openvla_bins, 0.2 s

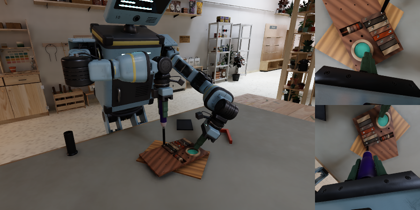R 24 36 780, 5 95 31, 38 27 -88, 35. L 176 184 790, -50 80 33, 12 -31 94, 0. Base. Camera 472, -3 -95 -31

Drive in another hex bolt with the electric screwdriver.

128 128 128 128 128 128 47 128 128 128 128 128 128 0 128 128 128
